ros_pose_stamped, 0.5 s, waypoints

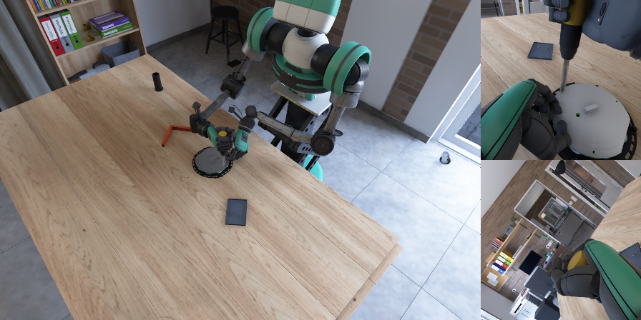R 460 50 966, -64 76 11, 77 64 8, 0, tips 36 64 103, 20 35 71, 5 34 70, -9 31 65, -22 30 62. L 454 -41 780, 58 -33 -74, -50 -86 -1, 3, tips 17 -34 106, 18 -60 108, 6 -44 74, -10 -40 66, -21 -39 60. Base. Camera 1036 639 1774, -46 -47 -75, -72 69 1
right_pose: {position: {x: 0.4596, y: 0.0497, z: 0.9659}, orientation: {x: -0.256, y: -0.615, z: -0.339, w: 0.664}}
right_gripper: {position: 0.0000}
right_thumb: {thumb_x: 0.0360, thumb_y: 0.0636, thumb_z: 0.1026}
right_index: {index_x: 0.0197, index_y: 0.0350, index_z: 0.0712}
right_middle: {middle_x: 0.0052, middle_y: 0.0340, middle_z: 0.0702}
right_ring: {ring_x: -0.0090, ring_y: 0.0307, ring_z: 0.0652}
right_little: {little_x: -0.0216, little_y: 0.0301, little_z: 0.0622}
left_pose: {position: {x: 0.4543, y: -0.0415, z: 0.7799}, orientation: {x: 0.901, y: -0.245, z: 0.346, w: 0.090}}
left_gripper: {position: 0.0034}
left_thumb: {thumb_x: 0.0175, thumb_y: -0.0336, thumb_z: 0.1063}
left_index: {index_x: 0.0184, index_y: -0.0603, index_z: 0.1078}
left_middle: {middle_x: 0.0062, middle_y: -0.0436, middle_z: 0.0740}
left_ring: {ring_x: -0.0100, ring_y: -0.0402, ring_z: 0.0664}
left_little: {little_x: -0.0209, little_y: -0.0392, little_z: 0.0598}
base: {forward: 0.0000, left: 0.0000, turn_left: 0.000}

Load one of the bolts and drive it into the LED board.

right_pose: {position: {x: 0.4571, y: 0.0500, z: 0.9638}, orientation: {x: -0.257, y: -0.617, z: -0.339, w: 0.662}}
right_thumb: {thumb_x: 0.0342, thumb_y: 0.0662, thumb_z: 0.1014}
right_index: {index_x: 0.0215, index_y: 0.0436, index_z: 0.0558}
right_middle: {middle_x: 0.0048, middle_y: 0.0440, middle_z: 0.0592}
right_ring: {ring_x: -0.0100, ring_y: 0.0437, ring_z: 0.0532}
right_little: {little_x: -0.0221, little_y: 0.0410, little_z: 0.0462}
left_pose: {position: {x: 0.4542, y: -0.0414, z: 0.7802}, orientation: {x: 0.901, y: -0.245, z: 0.347, w: 0.090}}
left_gripper: {position: 0.0039}
left_thumb: {thumb_x: 0.0175, thumb_y: -0.0342, thumb_z: 0.1066}
left_index: {index_x: 0.0181, index_y: -0.0595, index_z: 0.1080}
left_middle: {middle_x: 0.0061, middle_y: -0.0435, middle_z: 0.0740}
left_ring: {ring_x: -0.0101, ring_y: -0.0407, ring_z: 0.0664}
left_little: {little_x: -0.0206, little_y: -0.0392, little_z: 0.0598}
